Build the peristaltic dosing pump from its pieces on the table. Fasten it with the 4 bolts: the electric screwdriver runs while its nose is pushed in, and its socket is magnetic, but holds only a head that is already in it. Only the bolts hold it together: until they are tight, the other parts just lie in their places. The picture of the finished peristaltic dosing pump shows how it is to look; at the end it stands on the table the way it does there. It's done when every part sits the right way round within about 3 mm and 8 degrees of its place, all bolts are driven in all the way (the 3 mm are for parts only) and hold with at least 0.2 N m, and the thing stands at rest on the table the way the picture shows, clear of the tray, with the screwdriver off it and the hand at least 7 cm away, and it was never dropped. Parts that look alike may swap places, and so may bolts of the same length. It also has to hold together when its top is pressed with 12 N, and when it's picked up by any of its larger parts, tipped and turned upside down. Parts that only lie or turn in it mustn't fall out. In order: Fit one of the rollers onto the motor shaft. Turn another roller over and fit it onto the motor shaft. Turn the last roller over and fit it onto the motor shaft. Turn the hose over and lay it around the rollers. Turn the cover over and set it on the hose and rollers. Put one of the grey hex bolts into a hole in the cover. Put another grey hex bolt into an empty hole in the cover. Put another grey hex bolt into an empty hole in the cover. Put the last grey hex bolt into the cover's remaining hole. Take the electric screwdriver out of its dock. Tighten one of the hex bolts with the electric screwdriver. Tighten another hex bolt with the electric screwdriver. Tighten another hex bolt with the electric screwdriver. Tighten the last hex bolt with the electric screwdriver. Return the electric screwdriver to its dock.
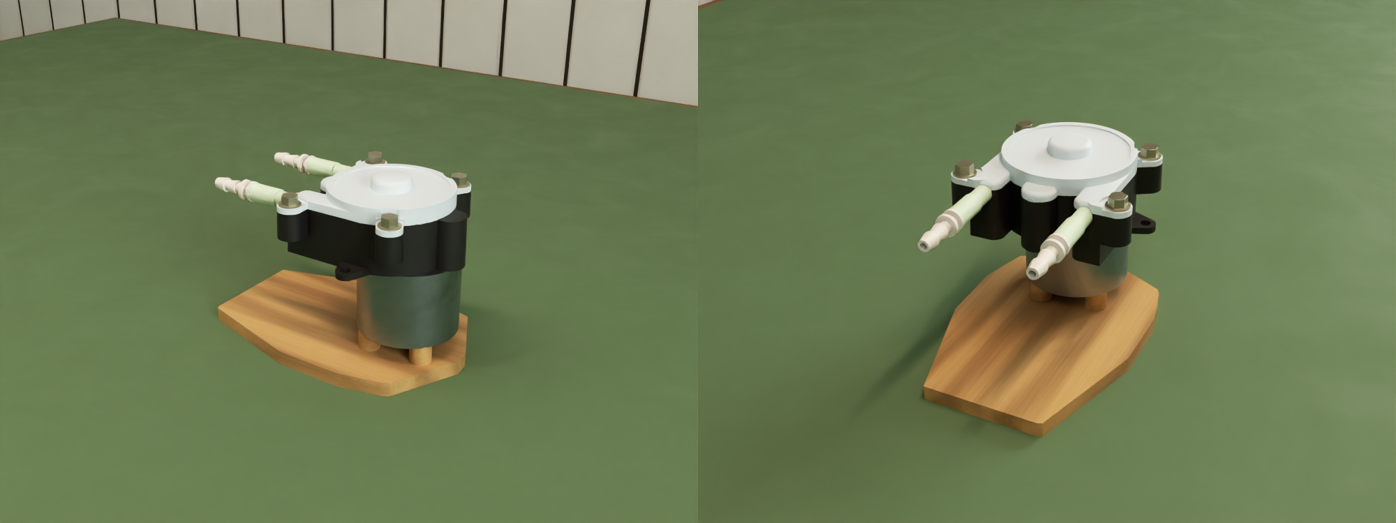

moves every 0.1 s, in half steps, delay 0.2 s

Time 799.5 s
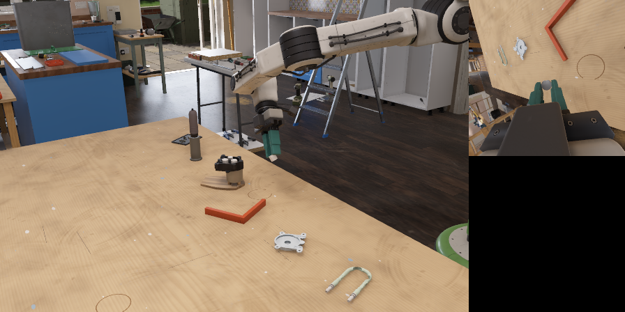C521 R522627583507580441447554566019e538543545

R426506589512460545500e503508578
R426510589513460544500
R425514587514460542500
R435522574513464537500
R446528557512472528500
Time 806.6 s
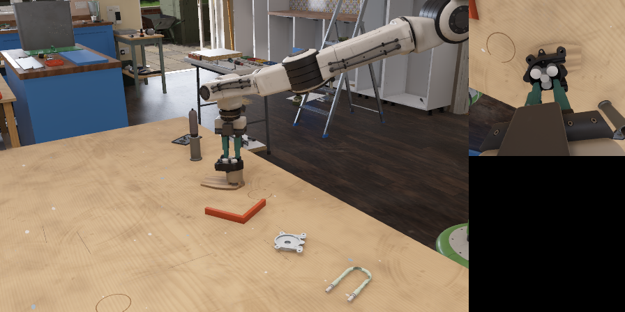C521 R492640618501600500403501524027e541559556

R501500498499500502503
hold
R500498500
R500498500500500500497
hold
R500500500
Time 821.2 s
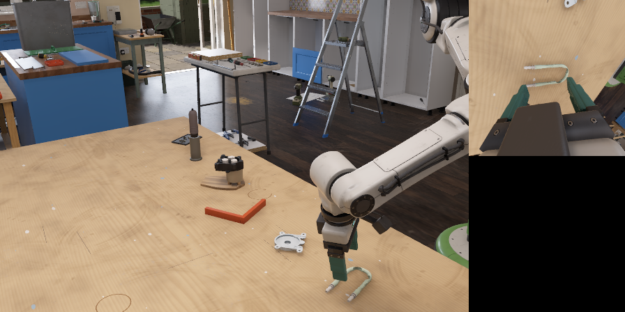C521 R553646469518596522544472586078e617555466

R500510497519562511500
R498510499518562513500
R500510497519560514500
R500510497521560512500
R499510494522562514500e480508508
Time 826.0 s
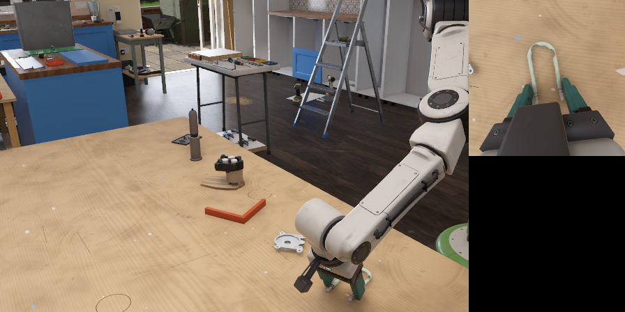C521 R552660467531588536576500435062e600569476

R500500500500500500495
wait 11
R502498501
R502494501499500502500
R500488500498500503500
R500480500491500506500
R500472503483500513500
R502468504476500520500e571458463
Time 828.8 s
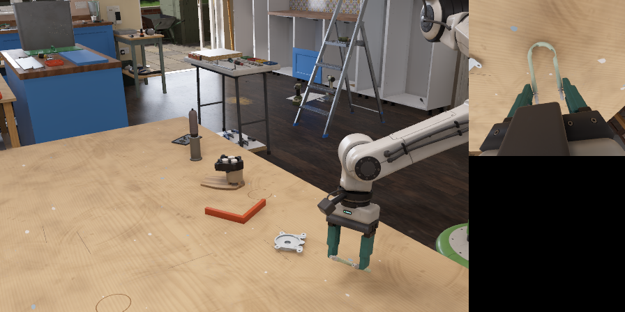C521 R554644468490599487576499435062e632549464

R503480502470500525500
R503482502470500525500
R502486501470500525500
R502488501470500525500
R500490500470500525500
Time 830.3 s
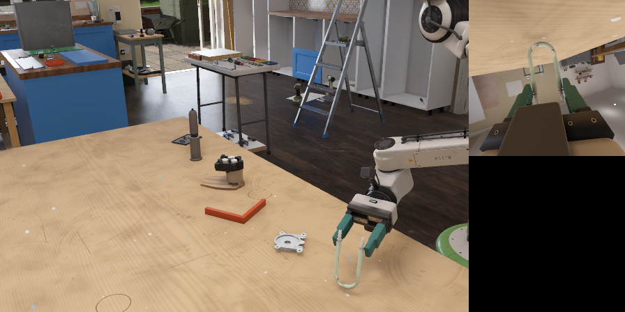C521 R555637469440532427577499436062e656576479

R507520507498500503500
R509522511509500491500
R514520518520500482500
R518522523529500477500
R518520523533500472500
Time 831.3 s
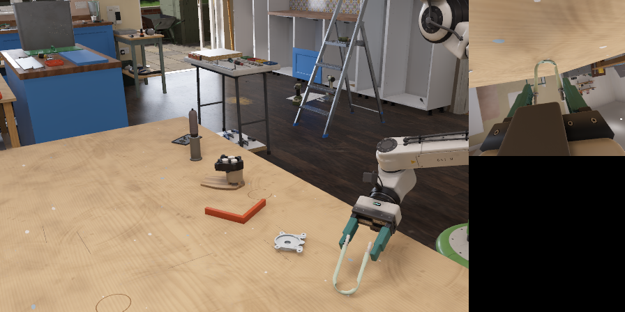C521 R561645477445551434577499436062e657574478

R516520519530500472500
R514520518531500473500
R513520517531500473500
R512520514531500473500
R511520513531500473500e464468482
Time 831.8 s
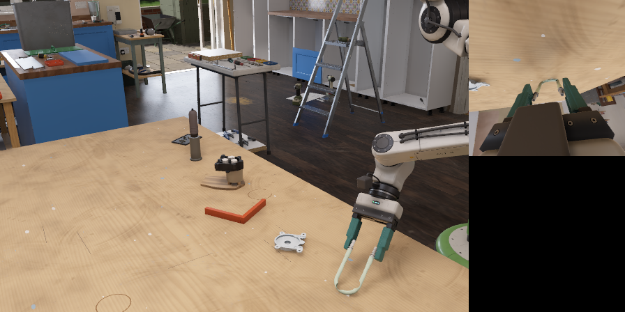C521 R565650482459576450576499436062e652565472

R507520510531500473500
R506520509531500473500
R507522507531500473500
R505522506530500475500
R505522504529500477500
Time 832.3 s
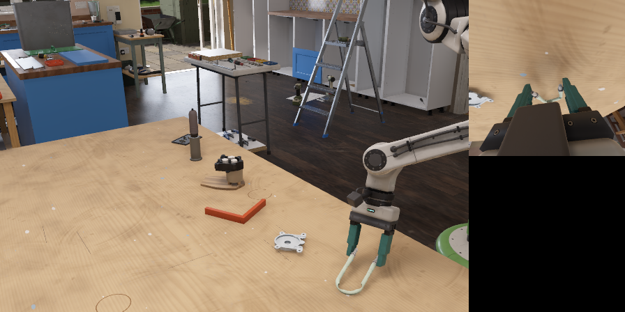C521 R568655485480594474576499435062e642557467

R502518504523500482500
R500512503515500489500
R499506502509500494500
hold
R500502500500500500500
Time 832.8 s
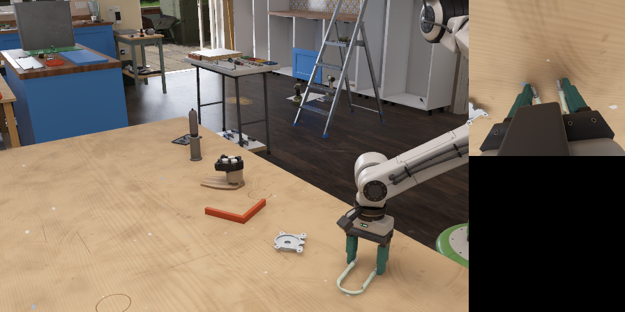C521 R569661486500600499576499435062e635557466

hold
hold
R500502500499500502516
hold
hold
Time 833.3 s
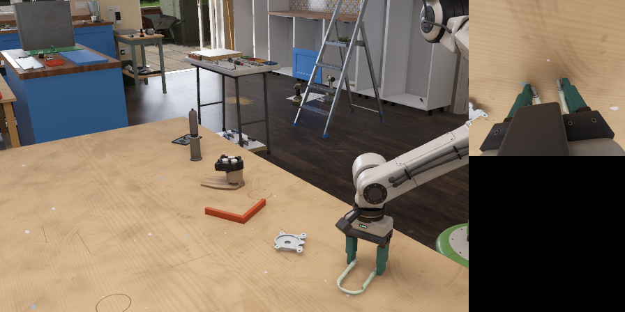C521 R569661486501600500576499435061e634557466

hold
hold
hold
hold
hold
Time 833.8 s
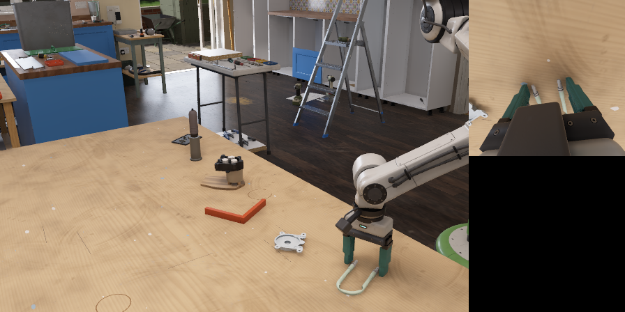C521 R569661486501600500576499435078e634557466

R500500500
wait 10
R498500496
R491500491500496500500
R486500485502494501500
R484502481502492501500
R487502483500492500500
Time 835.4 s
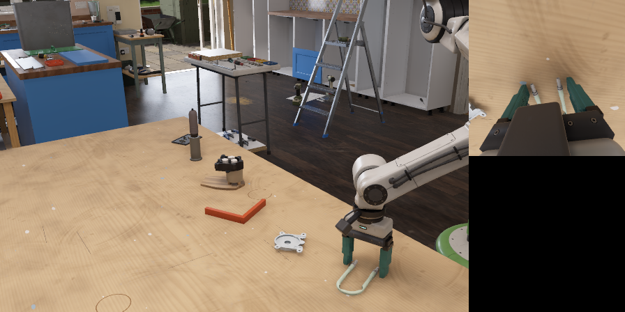C521 R568661485501600499577499436077e634557466

R491502491
R495500496
R498500499
hold
R500500500500500500460
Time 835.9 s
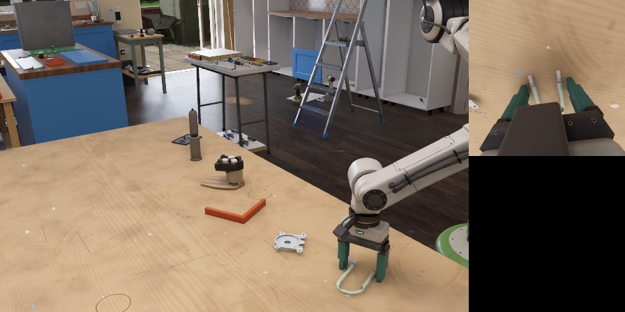C521 R565662482501600500580500440077e632558466

R500500500500500500460
R500500500500500500460
hold
R502498501500500500460
R502498501500500500490
R500500500500500500490
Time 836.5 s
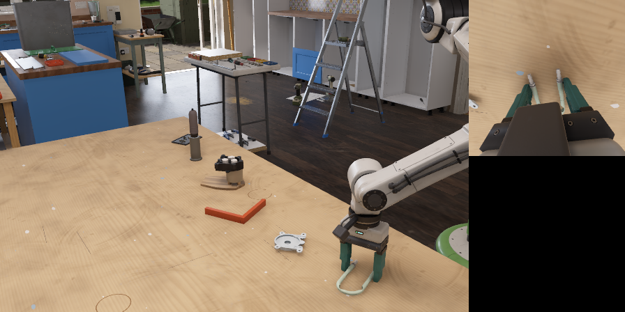C521 R565662482500600500580500440062e632558466

R499500502500500500490
hold
R500498500
hold
hold
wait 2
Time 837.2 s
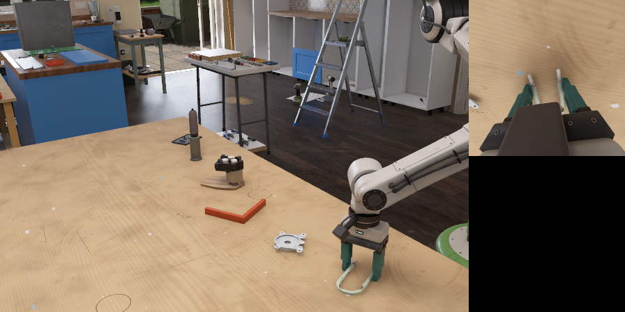C521 R565662482500600500580500440061e632558466

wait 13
R499494502500498500500
R500484503500496500500
R498468506500486500500
R495450514502472501500
R491436526503456500500
R489428539502442497500
R483432552502436497500
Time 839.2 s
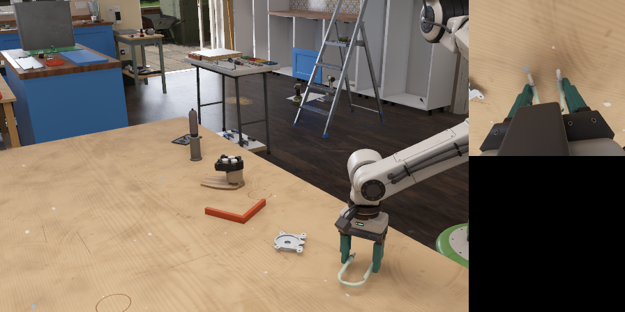C521 R564655484500600500586500449061e634556466

R480442559502434497500
R478452565502434497500
R471456571502434497500e462510502
R471462575502434497500
R473470579502434494500
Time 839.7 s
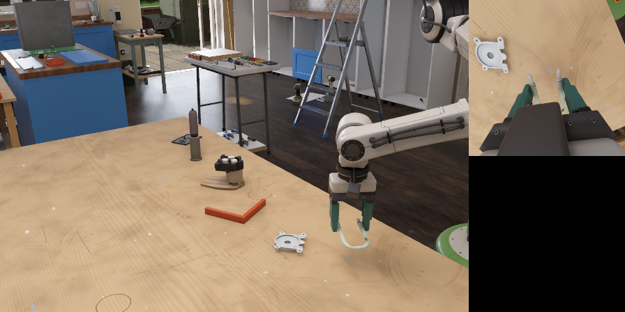C521 R561640495501600503600499498061e632554465

R476480579502434494500
R474486577501436496500
R479492564502448497500
R485496546502464497500
R491498523501480498500
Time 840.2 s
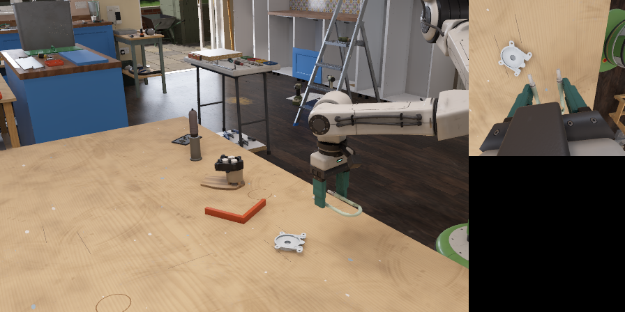C521 R553632515502600505583495555061e619561468

R496498509
hold
hold
hold
hold
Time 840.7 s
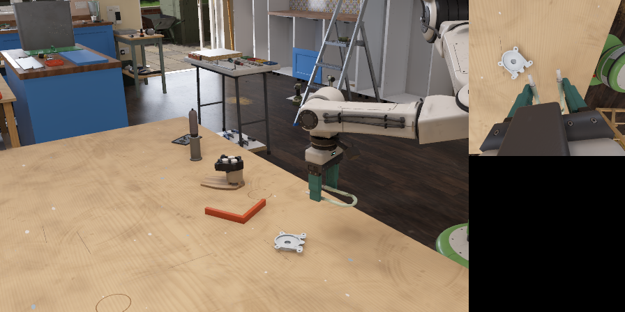C521 R550631524502600507568493573061e614565470

B501497500
B502490500
B504480500
B507471500
B509463500
B510456501
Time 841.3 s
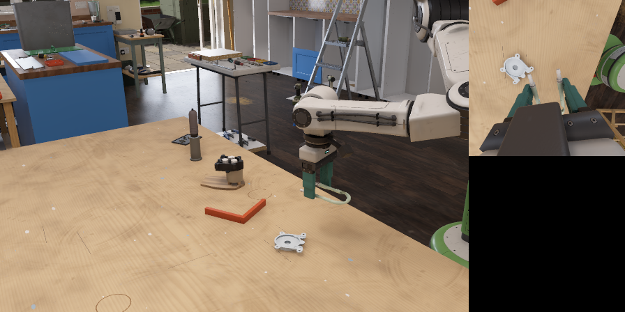C521 R546631529502600507569493573061e611565474

B511449501
B513443500
B514439500
B515437500
B515435500
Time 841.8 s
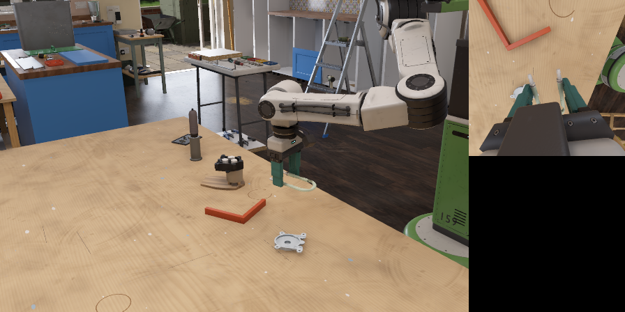C521 R527631550502600507568493573061e593565493

B515435500
B515436500
B514439500
B513444501
B511450501
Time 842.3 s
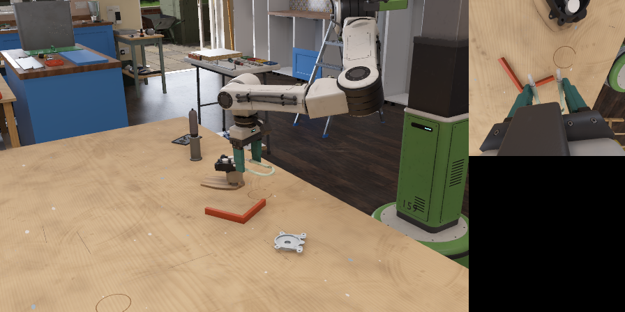C521 R502631576502600507568493573061e569565520

B510456500
B508463500
B506472500
B504482500
B502491500
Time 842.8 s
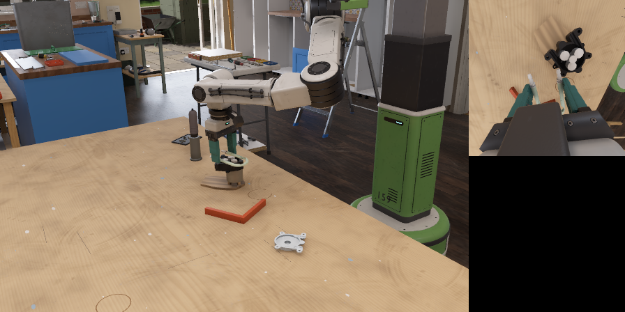C521 R486631595503600507568493573061e551565540

hold
hold
hold
hold
hold
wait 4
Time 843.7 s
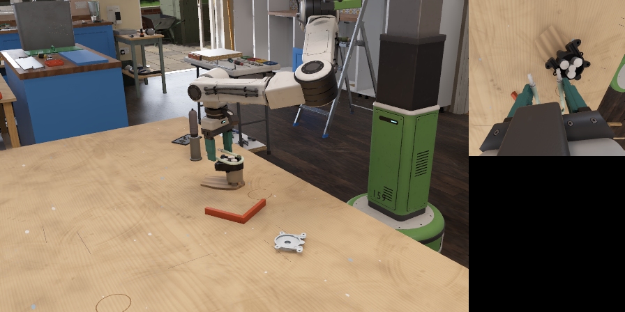C521 R483631598502600507568493573061e547565544

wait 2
R499500502500498500500
R494500515500490500500
R487500532500480497500
R480504555501462496500
R474510570499448494500
R475518569499446494500
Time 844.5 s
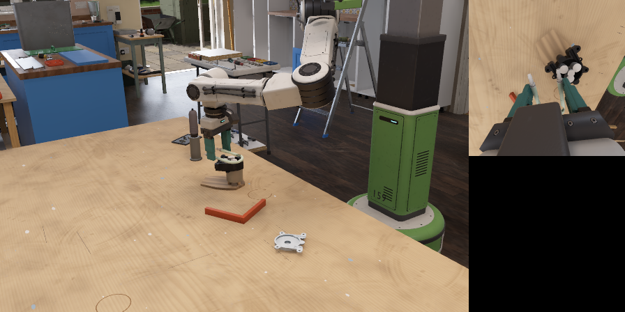C521 R482631600502600507565493576061e545566545

R479526556500456497500
R488524533501474498500
R495518514500488500500
R499510502
hold
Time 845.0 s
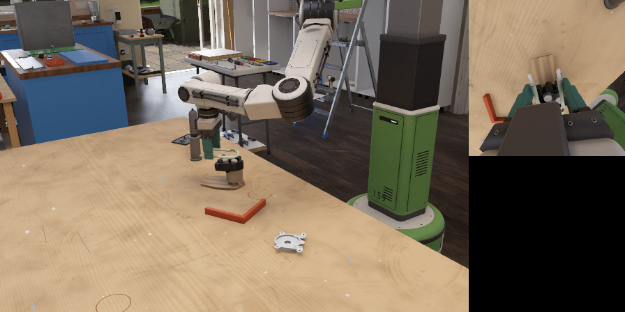C521 R476636615503600508529491595061e534577554

hold
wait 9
R502502501
R503506500
R504508498
R501508498
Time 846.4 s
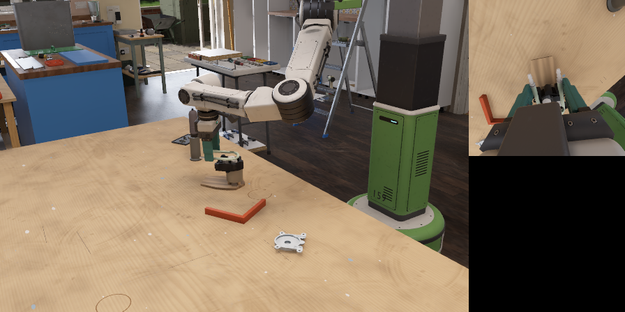C521 R476638616503600508526492596061e535578555

hold
R500502503
hold
R500502503
hold
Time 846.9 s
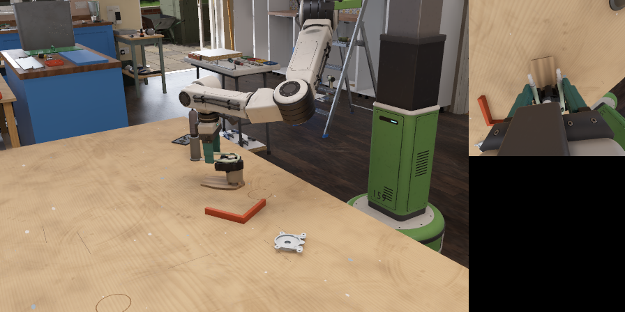C521 R476640616503600508526492596061e535579555

R500502500
R500502500497500500500
R498502499493500503500
R498502499490500503500
R498504499488500503500e483490500
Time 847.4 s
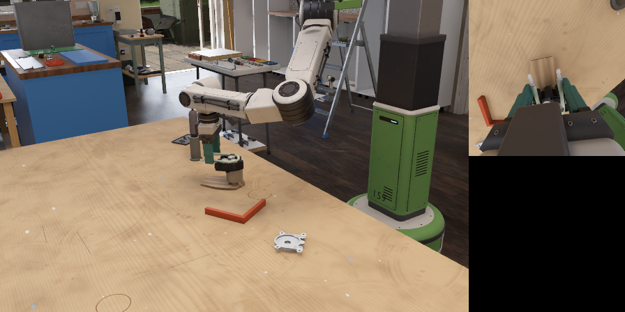C521 R476640616503600507526493596061e535579555

R500504500
R500504500496500505500
R500506500
R500506500501500506500
R500506500
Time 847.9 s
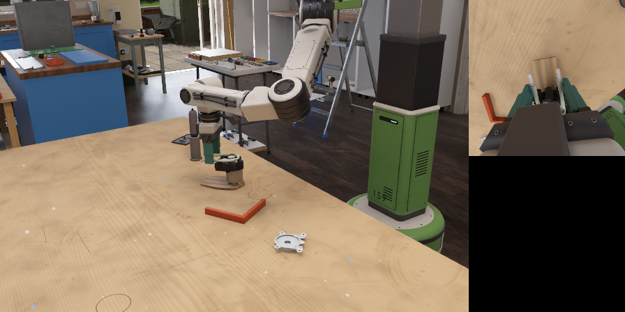C521 R476641616500600500526500597061e532578555

R500502500500500503500
hold
hold
hold
hold
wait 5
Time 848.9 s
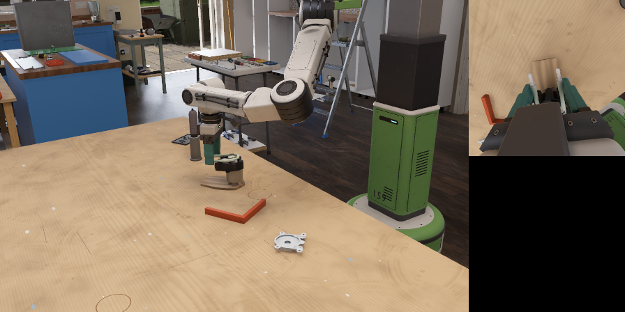C521 R476642616498600501526500597061e534578555

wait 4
R500496500
R500492500
R500492500
R500492500502500501500
R500492500505500504500
R500492500507500507500
R500492500510500510500
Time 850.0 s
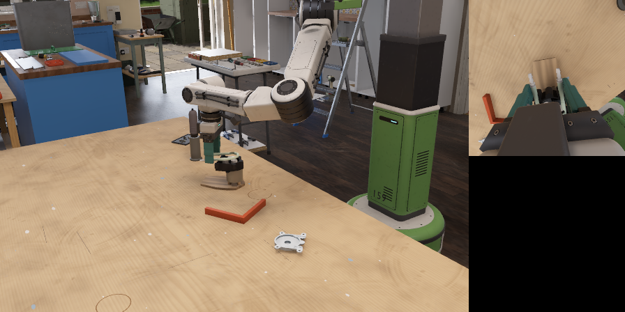C521 R476640616497600502526499597061e534578555

R502494501515500511500
R502496501513500509500
R500498500510500507500
R500498500
hold
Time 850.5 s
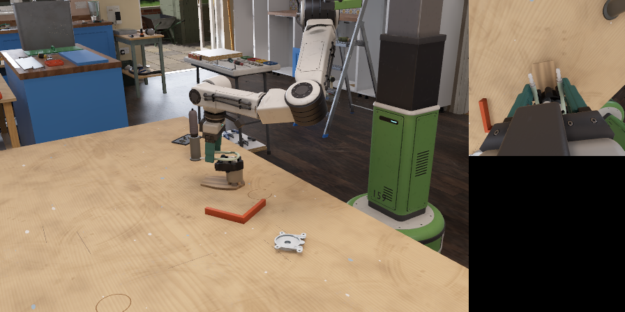C521 R476639616489599511526492596061e543579553

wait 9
R500500500
R500502500
R500504500
R500506500
R500506500
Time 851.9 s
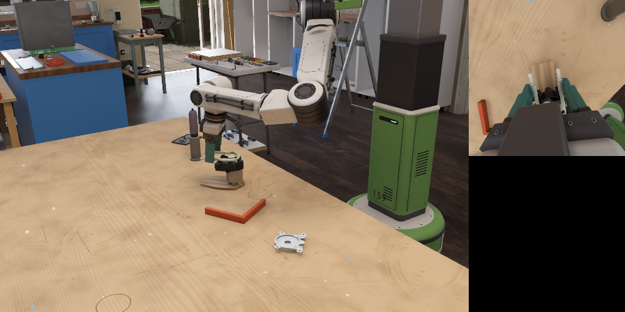C521 R476639616488599513526491596061e544580553

R499504502
R499500504
R500500503
hold
R500502500
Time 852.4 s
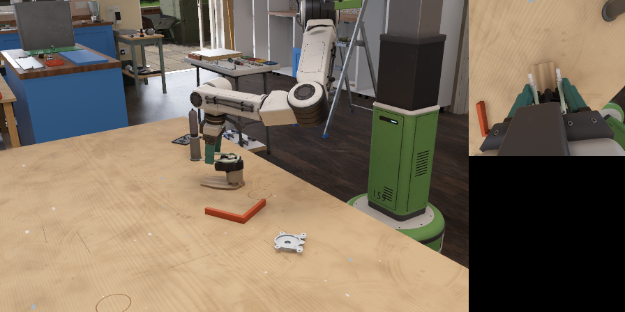C521 R476640616488599513526491596061e544581553

R500504500
R500502500493500503500
R498500499489500505500
R500502500488500503500
R500504500490500503500
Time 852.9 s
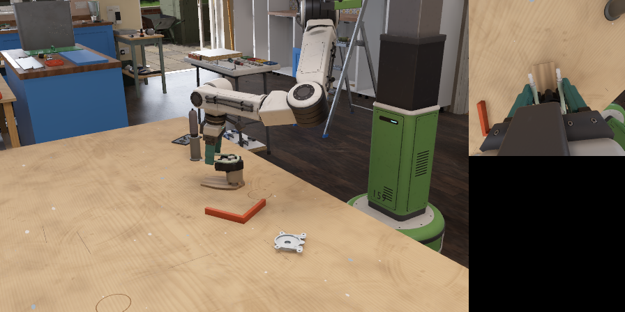C521 R476641616487599510526494596061e544581553

R500504500
R501504498499500502500
R500506500502500504500
R500504500501500506500
hold
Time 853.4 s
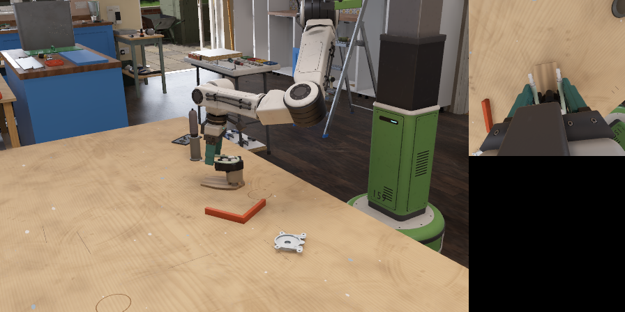C521 R476642616485599505526499596061e542580554

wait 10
R500500500500500500514
R500500500500500500512
hold
hold
hold
hold
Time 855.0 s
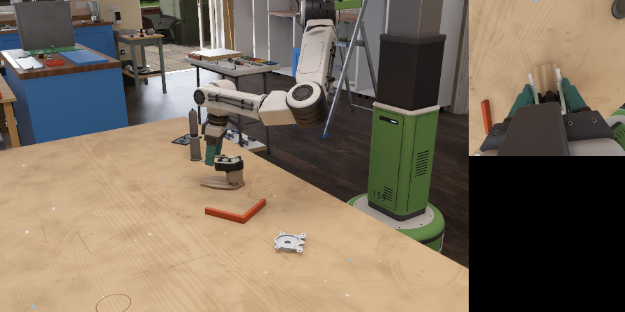C521 R476642616483598505526500597061e544581554

hold
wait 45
R502492501
R502484501
R501470506
R502464514e484486496
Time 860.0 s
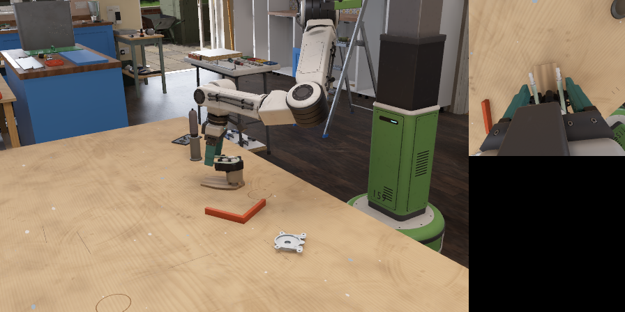C521 R476642616483598505526500596073e544581553

R503468530
R502478546
R502488558
R503494561
R502496548
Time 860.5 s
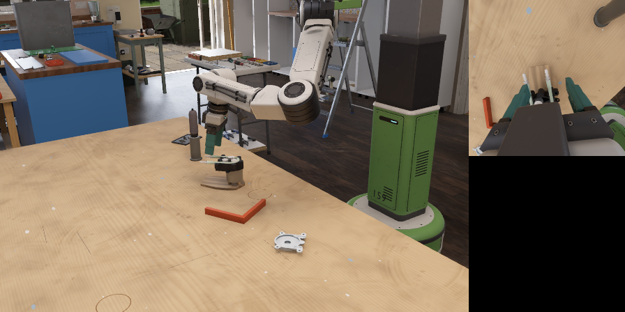C521 R476634623483598505526500597073e538579554

R502498531
R502498514
hold
R500500500
hold
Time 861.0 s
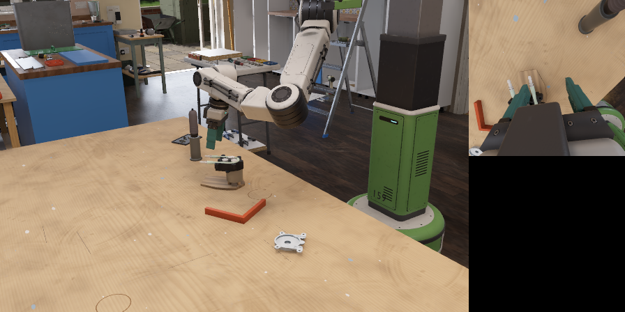C521 R477634632483598505526500597073e531583559

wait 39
R502498497
R506498495
R511500491
R517500487
R517498487
R514498491
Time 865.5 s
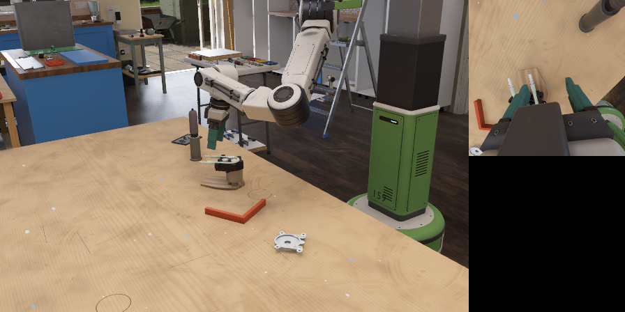C521 R478634631483598505526500597073e533583559

R509500494
hold
hold
hold
hold
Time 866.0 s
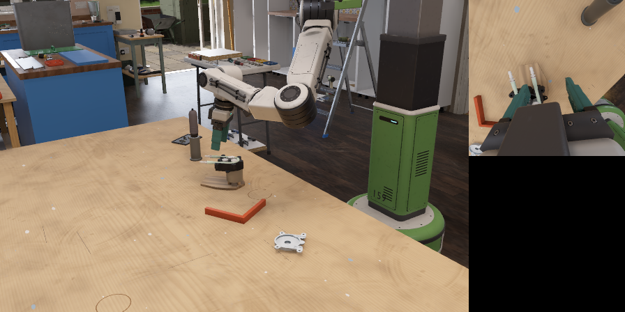C521 R481634629483598505526500596073e536582557

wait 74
R501496491500500497500
R501492478499500494521
R504484454498500489500
R511478429496500482500
R517478408494500478500e522450462
R522484400492500477500
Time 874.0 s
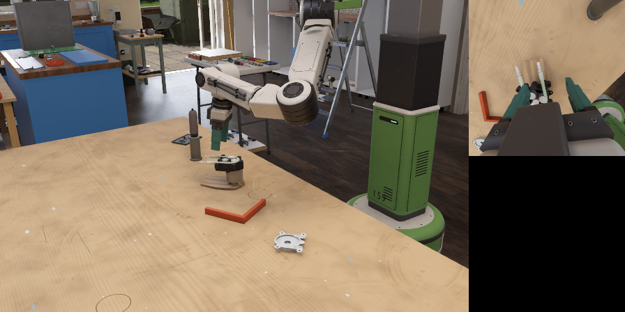C521 R482631622489599504526499596073e538580555

R531488399491500474500
R540490400493500475500
R549494405493500475500
R557500408493500475500
R557504408491500474500e540460479
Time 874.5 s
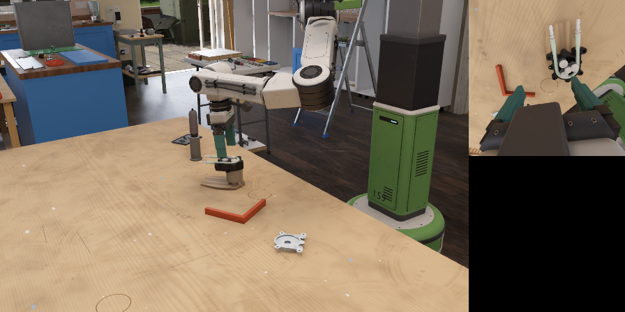C521 R490628596510599498526499597094e546568546

R553504403491500474500
R545506399491502474500e515442479
R538506399491500474500e503438482
R534508399491500474500
R534514401493500475500
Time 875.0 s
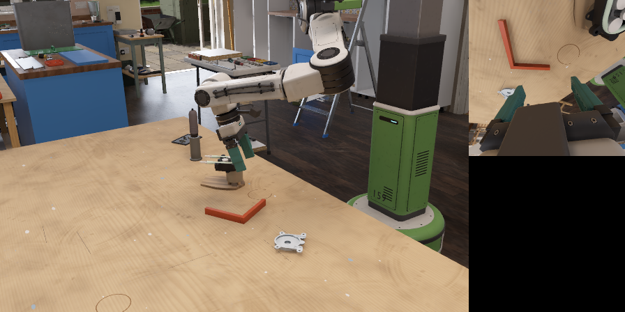C521 R503629573531595492526500596094e556556540

R536522402493500475500e492486497
R537526404491500474500
R535530407491502474500
R533532410491502474500
R531540412492500477500
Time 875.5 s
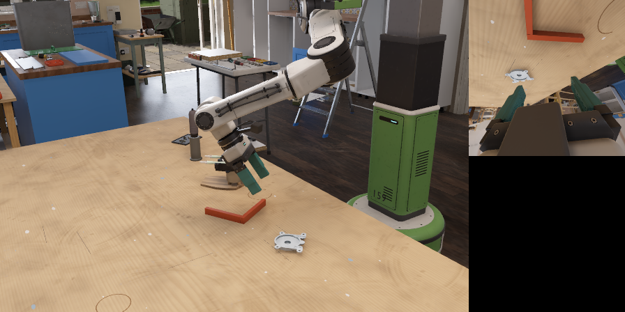C521 R513634544554583486526499597094e555550539

R532550415492500477500
R529558422492502477500e453534518
R522560432491502479500
R515550449494502484500
R511536471495502489500
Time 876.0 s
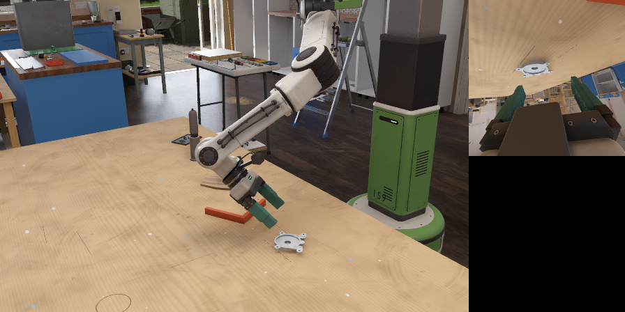C521 R522647522571567481526500596094e546556541

R505520486
R501508496498500499500
hold
hold
hold
